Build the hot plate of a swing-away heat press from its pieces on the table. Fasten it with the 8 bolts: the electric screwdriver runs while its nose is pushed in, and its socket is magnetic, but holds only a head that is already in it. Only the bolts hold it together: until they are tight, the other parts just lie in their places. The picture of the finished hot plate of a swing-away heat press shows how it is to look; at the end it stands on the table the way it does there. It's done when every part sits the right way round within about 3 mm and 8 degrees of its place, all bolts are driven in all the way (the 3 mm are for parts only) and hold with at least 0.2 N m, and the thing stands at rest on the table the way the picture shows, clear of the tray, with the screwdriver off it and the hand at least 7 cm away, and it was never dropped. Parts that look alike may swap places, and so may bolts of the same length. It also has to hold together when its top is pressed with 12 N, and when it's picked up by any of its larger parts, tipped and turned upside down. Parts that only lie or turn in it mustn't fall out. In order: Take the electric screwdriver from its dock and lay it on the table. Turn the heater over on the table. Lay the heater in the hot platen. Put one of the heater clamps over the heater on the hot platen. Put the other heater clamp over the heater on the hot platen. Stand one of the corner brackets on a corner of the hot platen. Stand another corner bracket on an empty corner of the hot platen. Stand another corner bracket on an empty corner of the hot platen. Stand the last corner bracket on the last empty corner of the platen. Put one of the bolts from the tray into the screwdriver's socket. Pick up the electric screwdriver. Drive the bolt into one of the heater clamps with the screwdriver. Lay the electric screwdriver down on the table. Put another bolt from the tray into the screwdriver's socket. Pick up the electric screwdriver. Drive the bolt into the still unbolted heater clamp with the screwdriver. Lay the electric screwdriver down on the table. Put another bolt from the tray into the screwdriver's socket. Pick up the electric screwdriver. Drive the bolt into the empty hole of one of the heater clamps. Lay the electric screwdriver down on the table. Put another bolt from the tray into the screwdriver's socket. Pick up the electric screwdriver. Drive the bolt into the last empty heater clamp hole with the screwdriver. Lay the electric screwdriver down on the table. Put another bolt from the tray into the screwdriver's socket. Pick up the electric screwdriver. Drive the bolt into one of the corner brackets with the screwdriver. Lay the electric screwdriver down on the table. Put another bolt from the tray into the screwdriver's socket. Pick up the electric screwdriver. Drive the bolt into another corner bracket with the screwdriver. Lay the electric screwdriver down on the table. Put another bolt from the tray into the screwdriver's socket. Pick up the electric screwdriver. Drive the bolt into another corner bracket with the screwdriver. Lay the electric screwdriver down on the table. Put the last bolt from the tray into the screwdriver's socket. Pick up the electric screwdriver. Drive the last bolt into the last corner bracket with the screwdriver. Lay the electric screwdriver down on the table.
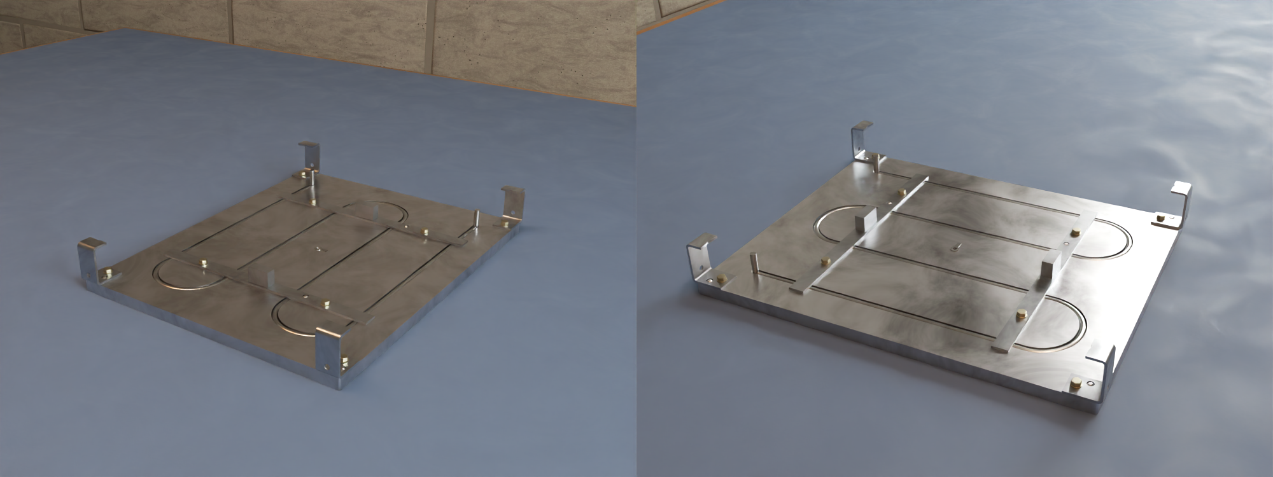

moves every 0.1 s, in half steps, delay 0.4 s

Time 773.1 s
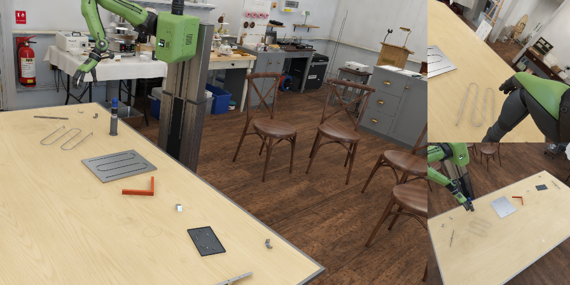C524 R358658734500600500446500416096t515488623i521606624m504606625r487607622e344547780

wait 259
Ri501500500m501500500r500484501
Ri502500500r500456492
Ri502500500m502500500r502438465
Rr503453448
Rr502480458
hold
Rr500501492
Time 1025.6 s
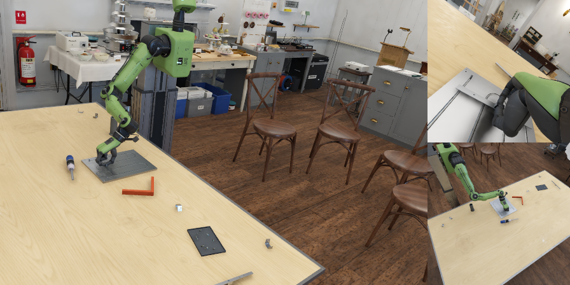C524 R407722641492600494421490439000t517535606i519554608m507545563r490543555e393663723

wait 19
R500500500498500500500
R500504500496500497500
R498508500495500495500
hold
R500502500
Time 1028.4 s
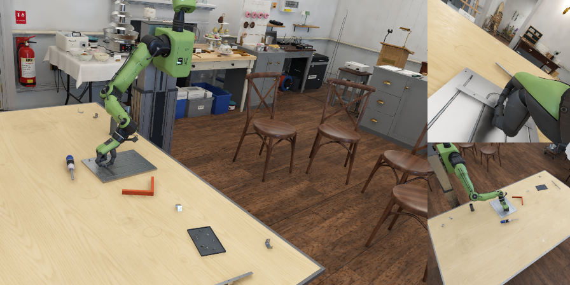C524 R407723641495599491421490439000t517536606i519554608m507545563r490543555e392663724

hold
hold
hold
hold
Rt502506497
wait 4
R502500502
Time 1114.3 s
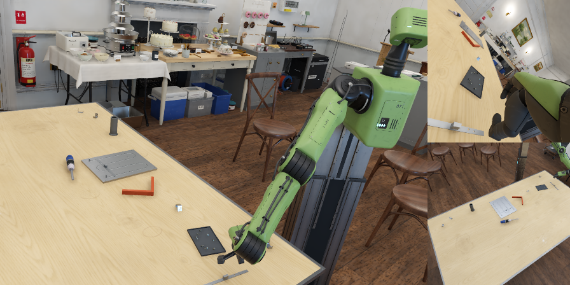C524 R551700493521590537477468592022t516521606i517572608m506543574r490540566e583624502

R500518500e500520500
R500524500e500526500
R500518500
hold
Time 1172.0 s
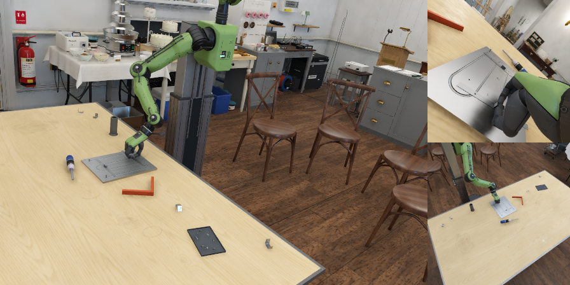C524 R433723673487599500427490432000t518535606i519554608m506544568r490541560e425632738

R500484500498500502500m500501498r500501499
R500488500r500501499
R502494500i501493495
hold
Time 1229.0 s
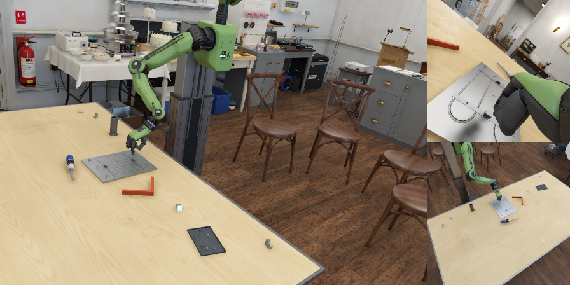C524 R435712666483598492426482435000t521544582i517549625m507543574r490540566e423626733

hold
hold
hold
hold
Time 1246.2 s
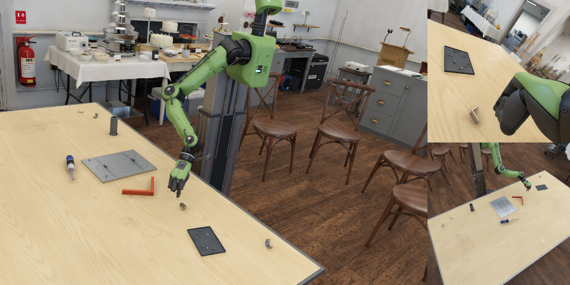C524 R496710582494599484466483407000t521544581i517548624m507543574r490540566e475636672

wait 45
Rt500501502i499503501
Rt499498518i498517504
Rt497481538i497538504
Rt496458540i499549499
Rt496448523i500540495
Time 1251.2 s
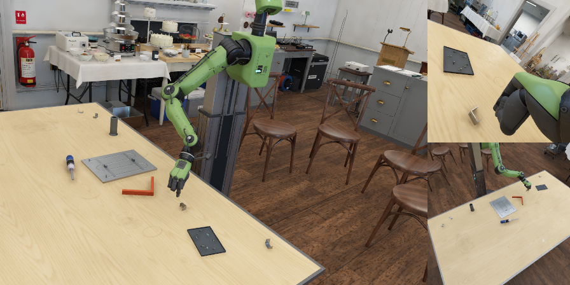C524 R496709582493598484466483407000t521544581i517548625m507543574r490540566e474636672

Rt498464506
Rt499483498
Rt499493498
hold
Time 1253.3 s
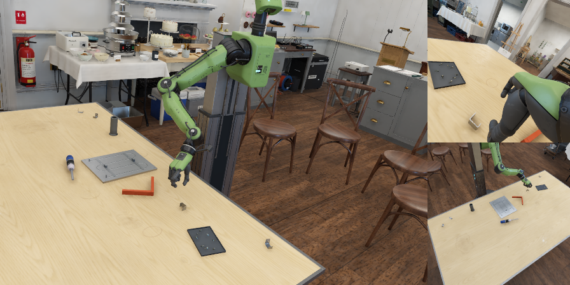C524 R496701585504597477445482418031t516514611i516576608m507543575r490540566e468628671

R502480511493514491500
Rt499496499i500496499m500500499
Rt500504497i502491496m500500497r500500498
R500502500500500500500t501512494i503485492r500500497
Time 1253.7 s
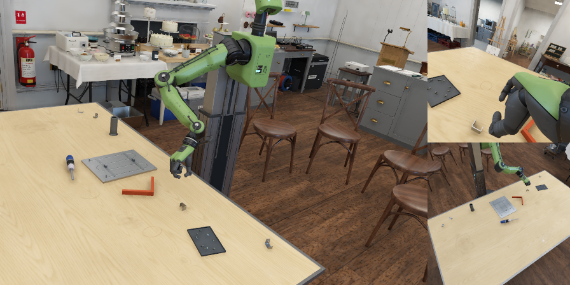C524 R498694588512594467430485430013t517526606i518564608m507543574r490540566e464620669

Rt502516493i503486492m500500497r500500497
Rt500497502i498508504m500500502r500500502
R502504500t500494503
R502518500t499493503i498511505e500518500
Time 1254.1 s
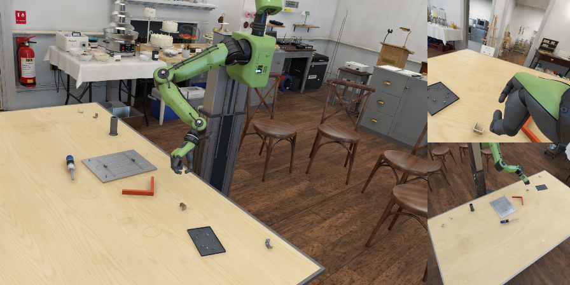C524 R498691589513592464425486435008t517528606i518560606m507543573r490540565e463617668

R500534500t499497502e498534498
R500550500t500499501e498548498
R500558500e500556500
R502562500e498562498
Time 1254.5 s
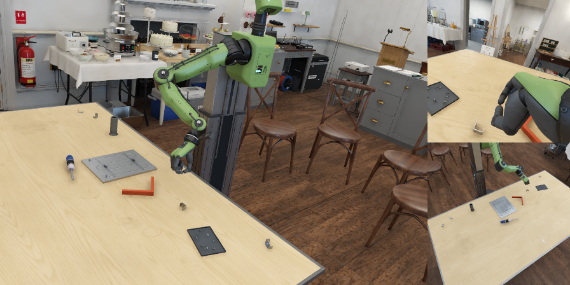C524 R498692589514592464425486435002t518534604i518559606m507543573r490540565e463618669

R502560500e497560495
R502554500e495552493
R500542502e493540491
R502526502e494524489
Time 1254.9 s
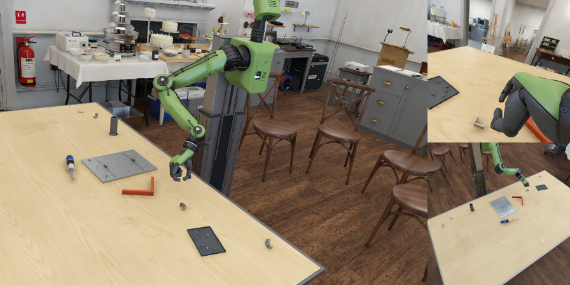C524 R498701589514592464425486435007t518531606i518563608m507543574r490540566e463627669

hold
hold
hold
R498500500
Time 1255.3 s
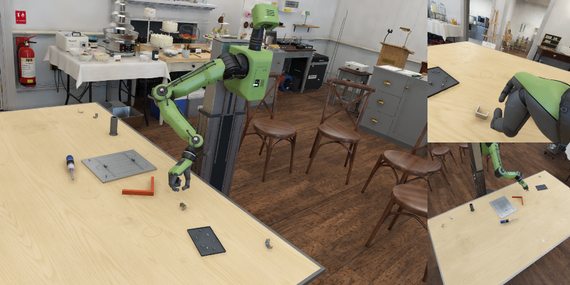C524 R498712589514592465425487435007t518532606i518563608m507543574r490540566e464638670

hold
hold
hold
hold
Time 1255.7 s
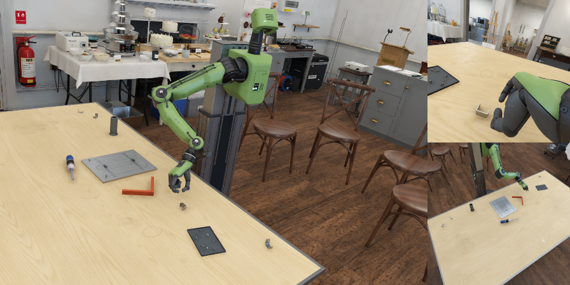C524 R498713589514592464425486435007t518532606i518563608m507543574r490540566e463639668

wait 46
R502502498
R507504493499500496500
R515508484497500491500
R522512475498498489500
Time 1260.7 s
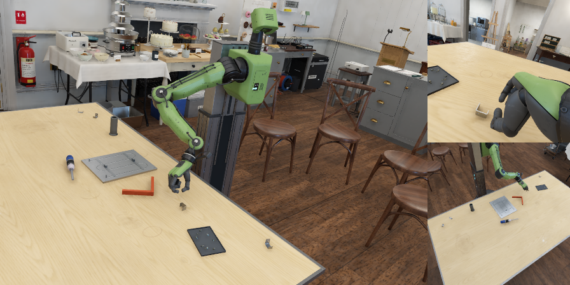C524 R498713589514592464425486435007t518532606i518563608m507543574r490540566e463639668

R523518473498498487500
R521524475500498490500
R515528482501498492500
R510528491
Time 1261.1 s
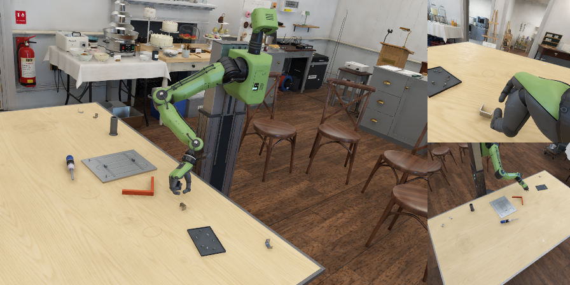C524 R500714587517591463425488436007t518532606i518563608m507543574r490540566e464642669

R502524498502500498500
R498518500
R498514502502500500500
hold
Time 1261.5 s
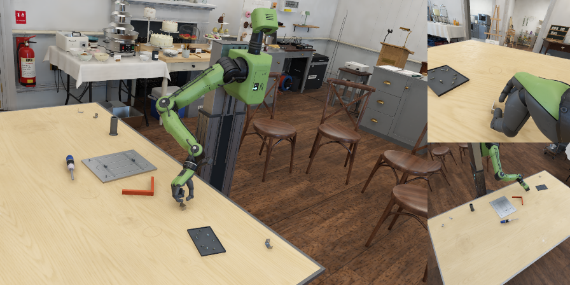C524 R504720582524590463425493434007t518532606i518563608m507543574r490540566e469651671

hold
hold
hold
hold
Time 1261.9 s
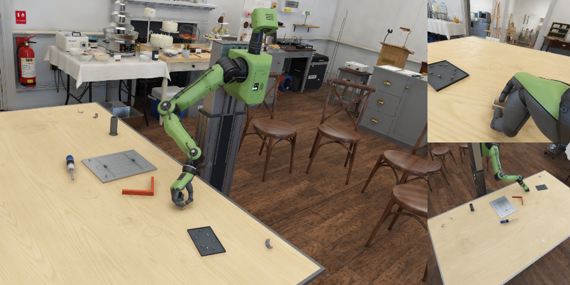C524 R504724582524591465425494434007t518532606i518563608m507543574r490540566e472655672

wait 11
R500506500500504500500
R500510498502506498500
R500512498502506498500
R498510500502506500500
hold
Rm499500502
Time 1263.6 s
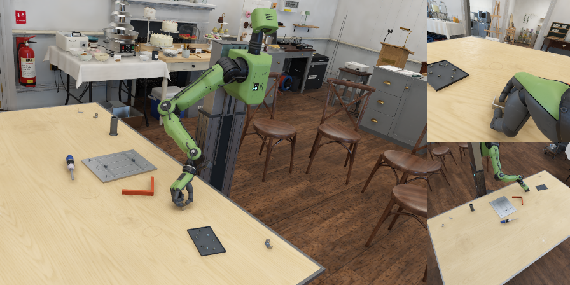C524 R504724582524591465424494435007t518532606i518563608m507543574r490540566e472656672

R500502498
hold
hold
Rt500502500i500498500
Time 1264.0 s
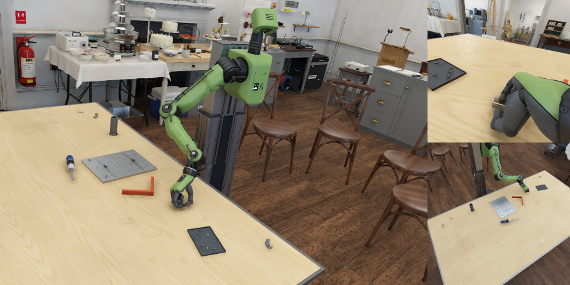C524 R504726582523591465422496438007t518532606i518563608m507543573r490540566e474658673

Rt500505500i501495500
hold
Ri501495500
Ri500495500
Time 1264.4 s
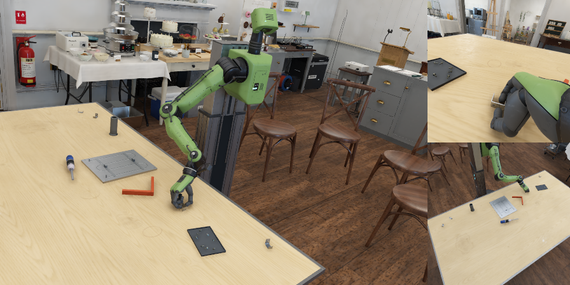C524 R504726582523591465422496438007t518532606i518563608m506543575r490540566e474658673

Ri500495500
Rt500501500i500495500
Rt500503501
Rt500503500
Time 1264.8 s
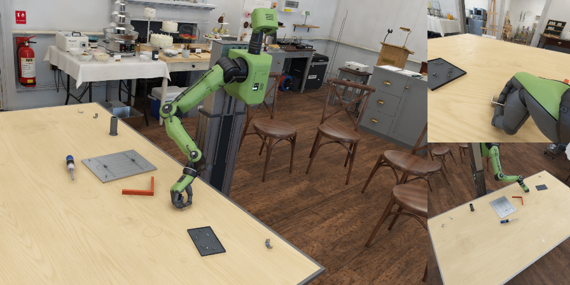C524 R504726582523591465422496438000t518536606i519557608m506543575r490540566e474658673

Rt500499500
Rt500502498i501496498m500500499r500500499
Rt501505496i502493495m500500497r500500497
Rt501509495i502491494
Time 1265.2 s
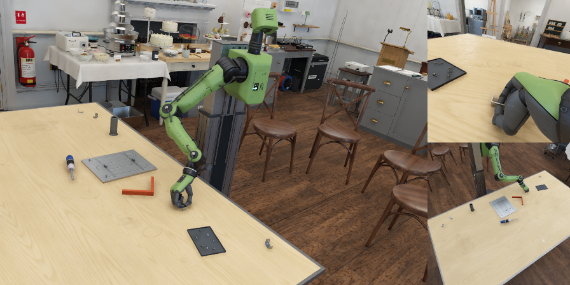C524 R504726582523591465422496438000t518538607i519553608m506543575r490540566e474658673

Ri501493495m501500497r500500497
Ri501492496m501500497r500500497
Rt502509496i502492495m500500497
Rm500500497r500500497
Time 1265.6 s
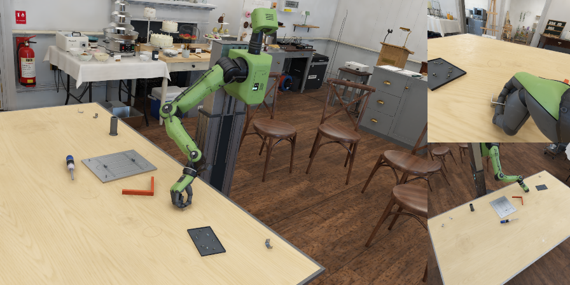C524 R504726582523591465422496438000t518538605i521551607m506543573r490541564e474658673

Rm500500497
Rm500500497r500501497
R500496500m500500497
R502490500m500500497r500501498
R502482500498500502500m500501498r500501498
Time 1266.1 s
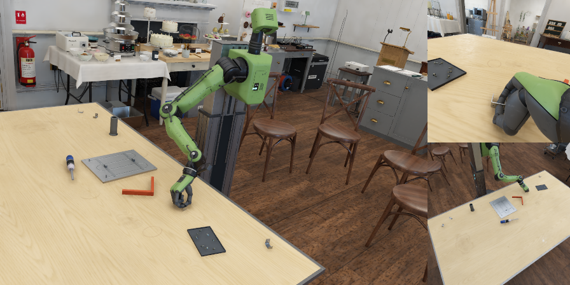C524 R504726582523591465422496438000t517539606i519551608m507543569r490541560e474658673

R500476500
R500476500496500501500m500501499r499501499
R502480502m500501499
R502486500r500501500
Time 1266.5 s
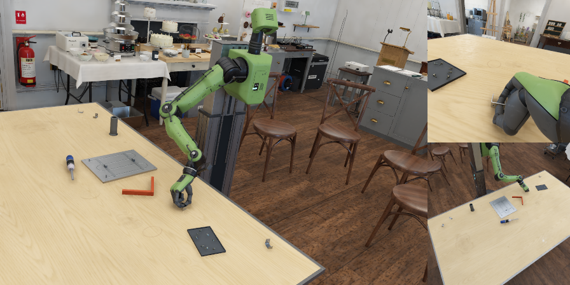C524 R504725582522591465422495438000t517539606i519551608m507543565r490542557e474658672

hold
hold
hold
hold
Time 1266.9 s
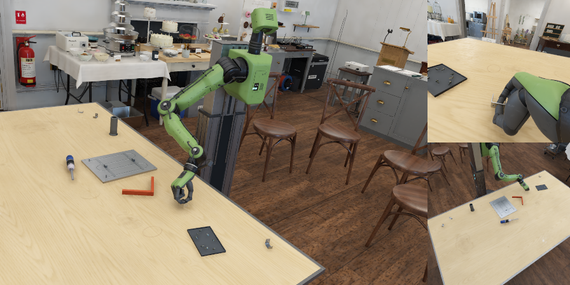C524 R504721582522590463422493438000t517539606i519551608m507545563r489543556e471654671

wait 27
Rt503509496
hold
hold
hold
Rt502509495
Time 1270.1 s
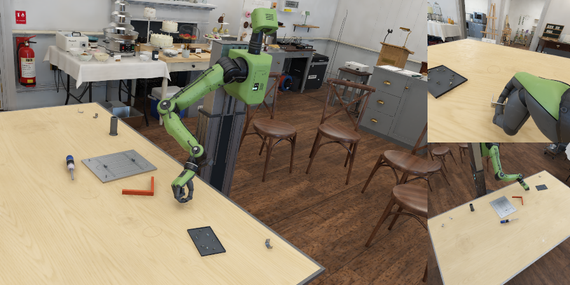C524 R504720582522590463422493438000t517539606i519551608m507545563r490543556e471654671

hold
hold
hold
hold
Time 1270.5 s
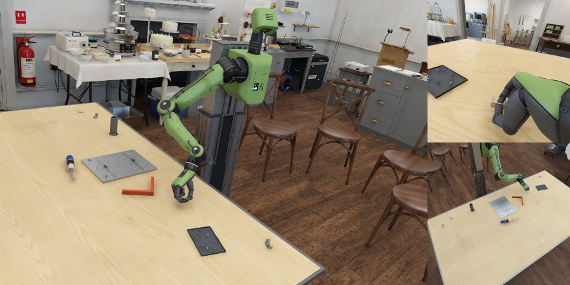C524 R504720582522590463422493438000t518539606i519551608m507545563r490543556e471654671

hold
Rt502508496
hold
hold
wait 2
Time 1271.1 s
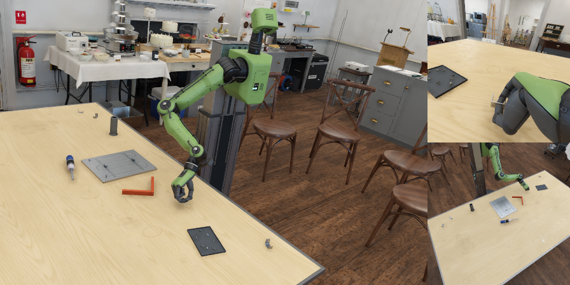C524 R504720582522590463422493438000t518539606i519551607m507545563r490543556e471654671

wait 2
R500496500
R500486500e500486500
R500476500
R500474500e502474500
R500486502
hold
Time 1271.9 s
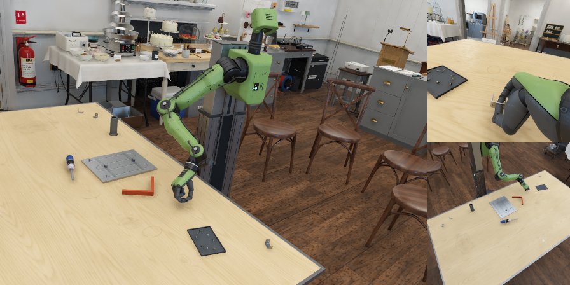C524 R504719582522590462422493438000t518540606i519551607m507545563r490543556e471654671

hold
Rt501508496
hold
hold
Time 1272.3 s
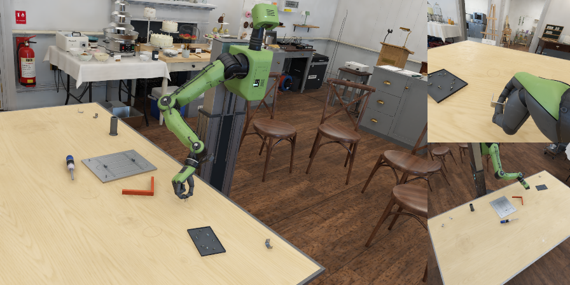C524 R504715582522590463422493438000t519540606i519551607m507545563r490543556e471649671

hold
R500500500501494504500
R500502500502482511500
R502504500504472515500
R502504500503468517500
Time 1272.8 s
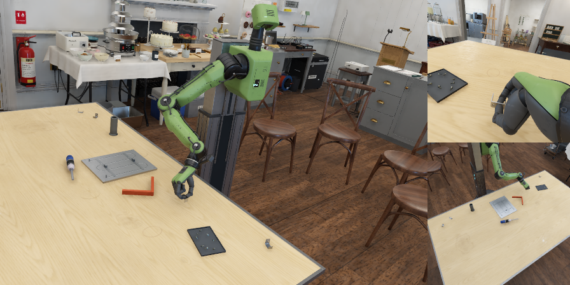C524 R504716582522590463422493438000t518540606i519551607m507545563r490543556e471649671

R500502500503468517500
R500502500503468517500
R502502500503468519500
R502504502503468519500
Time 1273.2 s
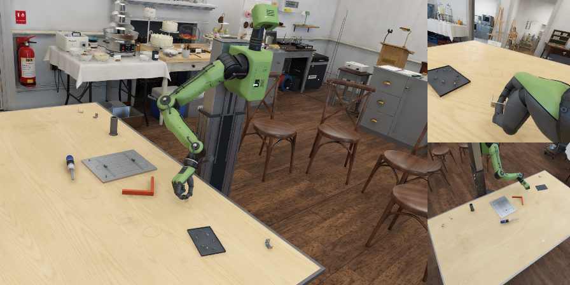C524 R504716582520592467430490430000t518540606i519551607m507545563r490543556e470648671

R500502502501468516500
R500502500501468516500
R500502500501468518500
R500502500501468518500
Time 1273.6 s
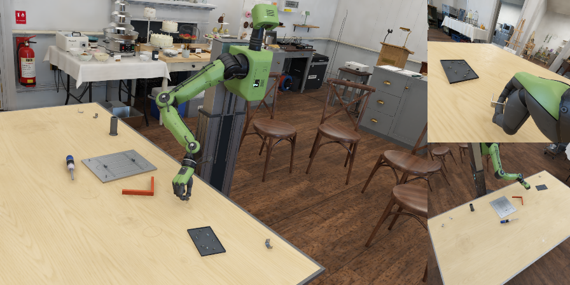C524 R504717582515595473450484415000t518540606i519551607m507545563r490543556e468645671

R500500500499468518500
R500498500499468518500
R500498500499468518500
R500500498499468518500
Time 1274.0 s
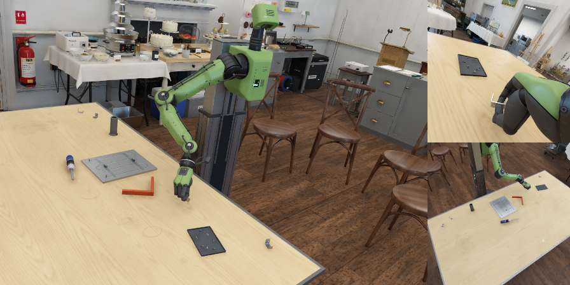C524 R503717583508597477473480406000t518540606i519551607m507545563r490543556e467643670

R500500498497468518500
R498500498497468520500
R498498498497468520500
R500498498495468517500
